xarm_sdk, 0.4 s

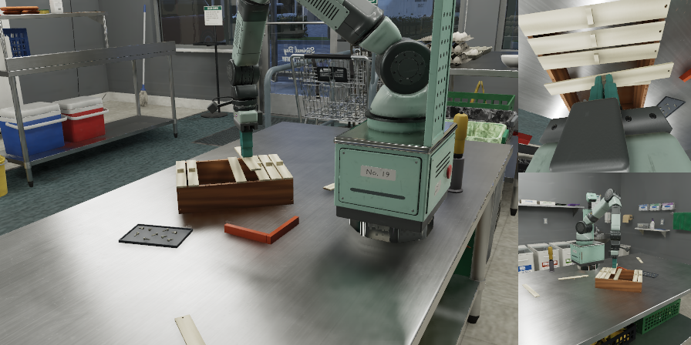R 425 -20 126, 0 0 -100, -71 70 0, 7. Camera -332 1118 513, 51 -80 -31, -85 -53 -3
arm.set_servo_cartesian([424.7, -20.3, 126.4, -180.0, -0.3, -134.7])
arm.set_gripper_position(62)

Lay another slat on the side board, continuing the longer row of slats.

arm.set_servo_cartesian([431.5, -29.6, 102.9, -180.0, -0.3, -138.7])
arm.set_gripper_position(0)
